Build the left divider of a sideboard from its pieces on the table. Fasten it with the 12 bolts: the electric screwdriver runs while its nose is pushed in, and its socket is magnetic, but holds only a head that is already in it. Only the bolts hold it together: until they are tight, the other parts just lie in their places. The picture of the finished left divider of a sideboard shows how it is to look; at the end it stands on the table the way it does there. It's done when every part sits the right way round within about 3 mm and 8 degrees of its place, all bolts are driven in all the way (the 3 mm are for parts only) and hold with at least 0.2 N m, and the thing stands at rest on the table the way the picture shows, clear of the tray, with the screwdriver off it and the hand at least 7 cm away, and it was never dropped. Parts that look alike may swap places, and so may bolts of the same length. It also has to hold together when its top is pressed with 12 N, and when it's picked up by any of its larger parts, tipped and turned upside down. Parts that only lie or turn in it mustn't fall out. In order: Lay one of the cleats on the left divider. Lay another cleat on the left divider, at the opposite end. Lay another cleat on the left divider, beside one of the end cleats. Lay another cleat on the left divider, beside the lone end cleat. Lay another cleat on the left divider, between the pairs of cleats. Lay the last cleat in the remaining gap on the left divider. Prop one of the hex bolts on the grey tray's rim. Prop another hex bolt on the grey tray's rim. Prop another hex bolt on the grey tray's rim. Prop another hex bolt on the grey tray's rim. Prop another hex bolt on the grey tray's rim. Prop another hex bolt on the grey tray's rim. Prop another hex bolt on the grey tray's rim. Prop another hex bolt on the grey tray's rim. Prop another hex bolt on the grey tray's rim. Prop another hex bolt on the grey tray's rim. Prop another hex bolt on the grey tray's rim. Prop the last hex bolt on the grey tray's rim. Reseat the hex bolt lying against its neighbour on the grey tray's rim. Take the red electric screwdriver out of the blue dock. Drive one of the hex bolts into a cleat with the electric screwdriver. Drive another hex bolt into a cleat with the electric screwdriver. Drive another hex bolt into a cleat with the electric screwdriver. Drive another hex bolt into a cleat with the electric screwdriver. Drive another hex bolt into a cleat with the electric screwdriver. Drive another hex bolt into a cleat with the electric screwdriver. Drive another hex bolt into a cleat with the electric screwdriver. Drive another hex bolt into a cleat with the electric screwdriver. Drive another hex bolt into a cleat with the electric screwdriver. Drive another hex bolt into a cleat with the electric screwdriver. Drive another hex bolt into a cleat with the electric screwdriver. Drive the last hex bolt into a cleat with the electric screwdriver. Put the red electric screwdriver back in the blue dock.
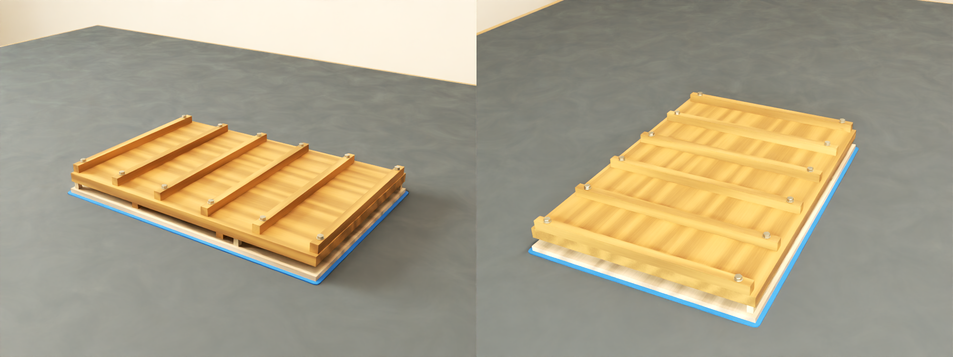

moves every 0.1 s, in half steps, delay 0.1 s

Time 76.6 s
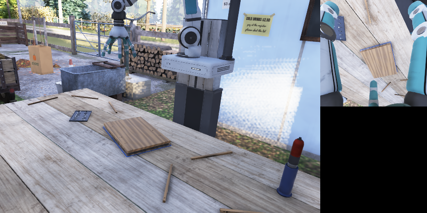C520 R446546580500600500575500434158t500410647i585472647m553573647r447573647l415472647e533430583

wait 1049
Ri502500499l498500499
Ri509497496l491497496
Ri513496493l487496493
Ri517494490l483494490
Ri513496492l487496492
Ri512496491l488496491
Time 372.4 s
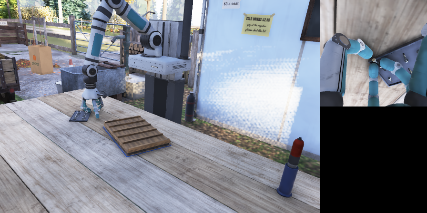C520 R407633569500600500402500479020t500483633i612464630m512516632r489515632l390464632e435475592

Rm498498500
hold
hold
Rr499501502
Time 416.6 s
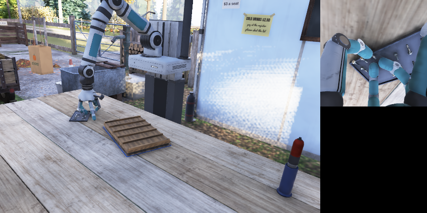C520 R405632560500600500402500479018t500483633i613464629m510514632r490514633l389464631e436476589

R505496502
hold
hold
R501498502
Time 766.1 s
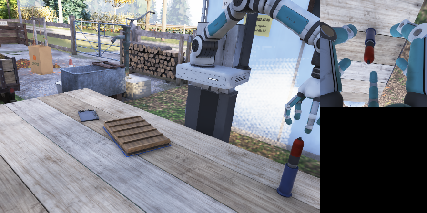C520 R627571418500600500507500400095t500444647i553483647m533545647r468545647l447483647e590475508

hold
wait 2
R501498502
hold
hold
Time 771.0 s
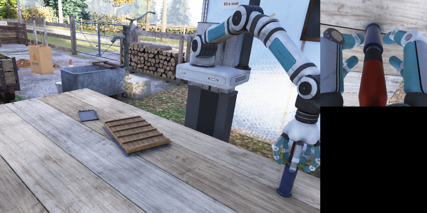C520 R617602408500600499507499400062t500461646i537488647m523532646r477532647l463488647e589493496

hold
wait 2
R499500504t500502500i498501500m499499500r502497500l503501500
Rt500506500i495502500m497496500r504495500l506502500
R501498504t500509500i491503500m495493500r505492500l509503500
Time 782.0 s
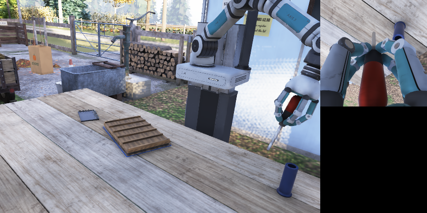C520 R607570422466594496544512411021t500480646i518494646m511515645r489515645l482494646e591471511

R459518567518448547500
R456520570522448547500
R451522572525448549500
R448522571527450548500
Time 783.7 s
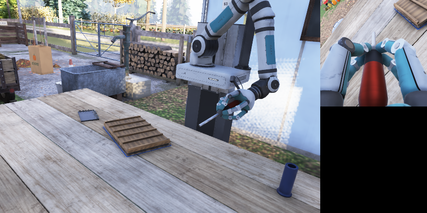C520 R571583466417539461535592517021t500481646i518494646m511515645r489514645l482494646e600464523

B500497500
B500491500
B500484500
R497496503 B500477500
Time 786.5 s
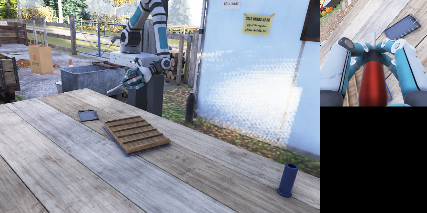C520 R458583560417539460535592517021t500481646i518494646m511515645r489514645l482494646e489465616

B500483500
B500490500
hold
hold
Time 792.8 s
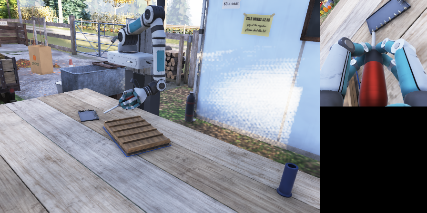C520 R454615563417539461535592517021t500481646i518494646m511515646r489514645l482494646e493491606

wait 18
Rl531509477
hold
hold
hold
hold
hold
hold
hold
R500500500
R502504495
R505508490500502500500
R502506493
hold
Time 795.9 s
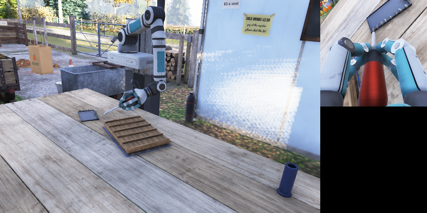C520 R454616562416539461535592516021t500481646i518494646m511515646r489514645l482494646e494493605

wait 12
Rl531508477
Rr518473475
hold
hold
hold
Rm484478482
hold
hold
Rt499524484
Rt499524484
Rt499524484
Rt499524484
Rt499524484
Rt499524484
Rt499524484l531509477
Rt499524484
Rt499524484
Rt499524484
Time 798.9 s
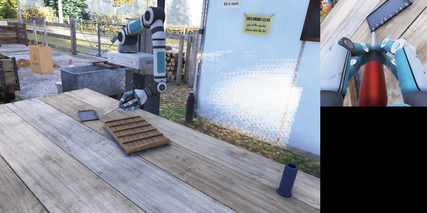C520 R454617562416539462535592516021t500481646i518494646m511515645r489514645l482494646e494493605

R489500498t499524484
R479500494t499524484
R479502494
R485500494
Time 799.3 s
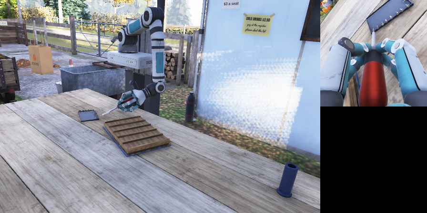C520 R451617561416539462535592516021t500481646i518494646m511515645r489514645l482494646e492493604

R490500497
R494498500
R494498500
Rm483479482l531508477
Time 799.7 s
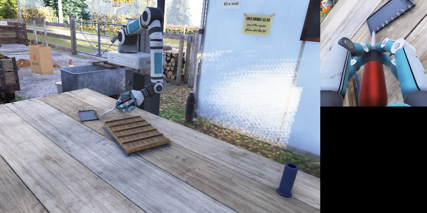C520 R450618560416539462535592516021t500481646i518494646m511515645r489514645l482494646e491494602

R496500501
Rt499524484
Rt499524484
R501496502t499524484
Rt499524484
Rt499524484
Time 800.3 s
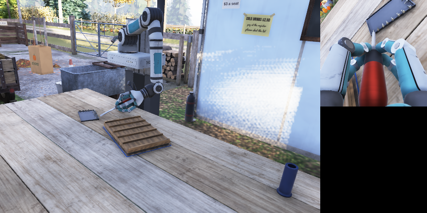C520 R449618560416539462535592516021t500481646i518494646m511515645r489514645l482494646e490494602

Rt499524484
Rt499524484
Rt499524484
Rt499524484
Rt499524484
Rt499524484l531509477
Rt499524484
Rt499524484
R498500501t499524484
R496502499t499524484
R493502498t499524484
R495500498t499524484
R496500499t499524484
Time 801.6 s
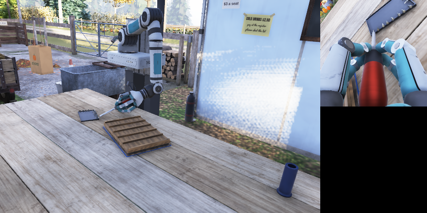C520 R448619559416539462535592516021t500481646i518494646m511515645r489514645l482494646e490495601

R496502499t499524484
R496502499t499524484
R496500499t499524484
R496500499t499524484
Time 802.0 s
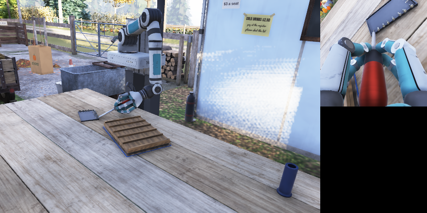C520 R448619558416539462535592516021t500481646i518494646m511515645r489514645l482494646e489495601

R496502499t499524484
R493502498t499524484
Rt499524484
Rt499524484
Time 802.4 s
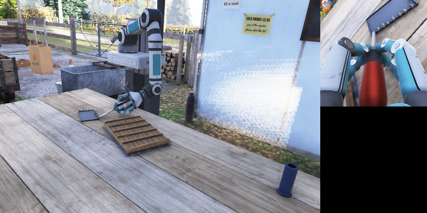C520 R447620558416539462535592516021t500481646i518494646m511515645r489514645l482494646e489496600

Rt499524484
R494502500t499524484
Rt499524484
Rt499524484
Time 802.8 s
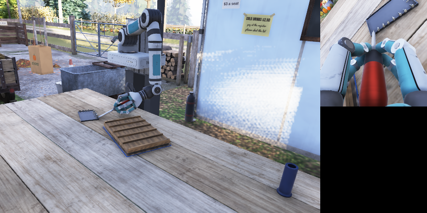C520 R447620558416538461535592516021t500481646i518494646m511515645r489514645l482494646e489496600

Rt499524484
Rt499524484
Rt499524484
R493500498t499524484
Rt499524484
Rt499524484
Rt499524484
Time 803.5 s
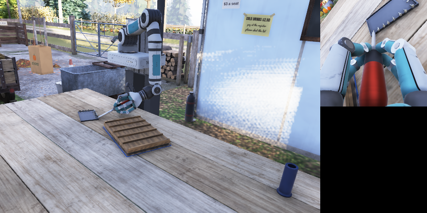C520 R447620558416538461535592516021t500481646i518494646m511515645r489514645l482494646e489496600

Rt499524484
Rt499524484
Rt499524484
R494502500t499524484
R492504501t499524484
R491506499t499524484
R490506497t499524484
Rt499524484
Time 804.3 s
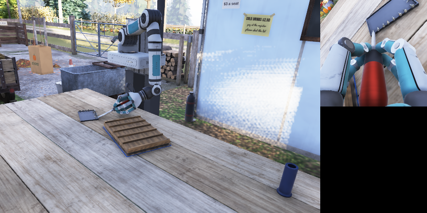C520 R447620558416538461535592516021t500481646i518494646m511515645r489514645l482494646e489497600

Rt499524484
R494502500t499524484
R493500498501500497500t499524484
R496498499t499524484
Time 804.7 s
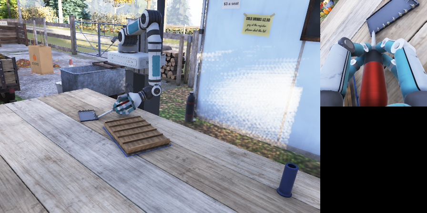C520 R446621558416538461534593516021t500481646i518494646m511515645r489514645l482494646e489497599

R499496503t499524484
R504494505t499524484
R506488504t499524484
R506480504t499524484m484478482
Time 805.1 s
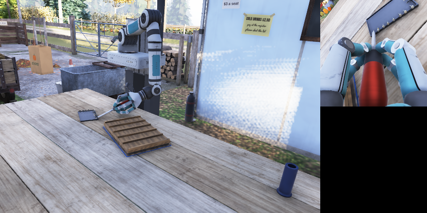C520 R446620558416538461534593516021t500481646i518494646m511515645r489514645l482494646e489497600

R506474504t499524484
R504470505t499524484
R504470505t499524484i468509475
R501478504t499524484
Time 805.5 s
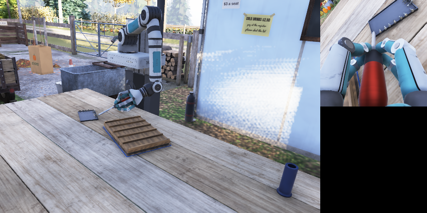C520 R448615559416539461535592516021t500481646i518494646m511515645r489514645l482494646e488492602

Rt499524484
R501496502t499524484
Rt499524484
Rt499524484
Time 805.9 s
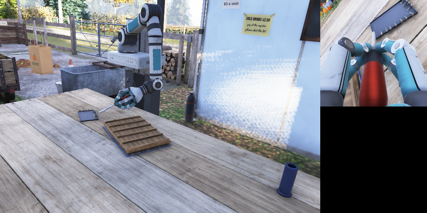C520 R448613559416539462535592516021t500481646i518494646m511515645r489514645l482494646e488489603

Rt499524484
Rt499524484
Rt499524484
Rt499524484
Rt499524484l531508477
Rt499524484
Rt499524484
Rt499524484
Rt499524484
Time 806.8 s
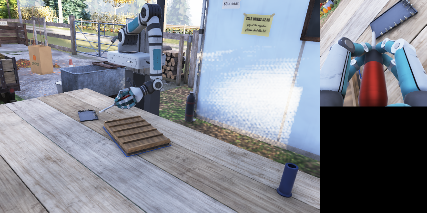C520 R448613559416539462535592516021t500481646i518494646m511515645r489514645l482494646e488489603

Rt499524484
Rt499524484
Rt499524484
Rt499524484
R500484494501506496500t499524484
R503450472504520486500t499524484
R505426447506534475500t499524484l531509477
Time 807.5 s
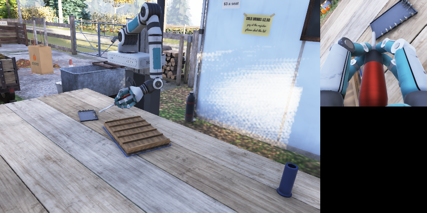C520 R448610558416541465538591516021t500481646i518494646m511515645r489514645l482494646e488488604

R506424430508540461500t499524484
R500430420510540450500t499524484
R489436417512538441500t499524484
R478442423510532437500t499524484
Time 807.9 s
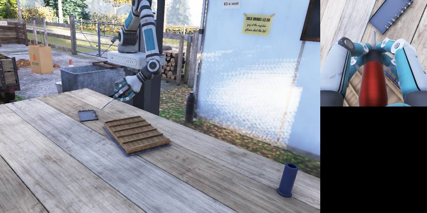C520 R450597545424564489563577508021t500481646i518494646m511515645r489514645l482494646e474475606

R471448434507522434500t499524484
R468454443503516434500t499524484r519473475
R465462453497510436500t499524484
R464472462493506441500t499524484
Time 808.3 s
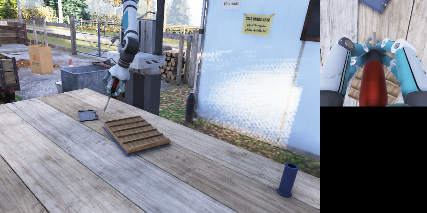C520 R445586528468594505594533495021t500481646i518494646m511515645r489514645l483494646e457468607

R468482473490504453500t499524484
R477488482490502465500i468509476m483479483
R490494495
R497496503499500496500
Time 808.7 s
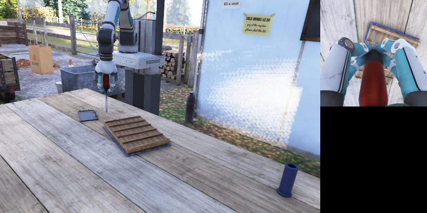C520 R440583522499600499600501492021t500481646i518494646m511515645r489514645l483494646e445466608

Rr519473476l531508478
hold
R499498503
Rt499524485
Rt499524485
